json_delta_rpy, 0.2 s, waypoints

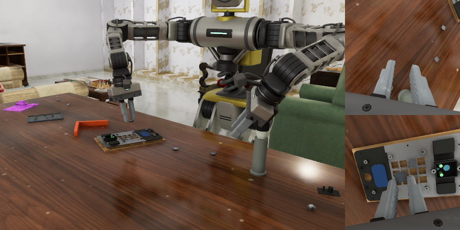R 459 -148 850, -6 16 -98, 94 -31 -11, 16. L 508 317 922, 2 -58 -81, -85 -44 29, 24. Base. Camera 1239 701 1194, -74 -61 -28, -64 77 2

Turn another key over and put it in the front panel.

{"right": {"position": {"x": 6.6, "y": -13.3, "z": -28.9}, "rotation": {"roll": -7.6, "pitch": -2.7, "yaw": -2.8}, "grip": 0.11}, "left": {"position": {"x": -1.6, "y": 50.2, "z": -28.0}, "rotation": {"roll": 10.0, "pitch": 2.6, "yaw": 4.7}}}
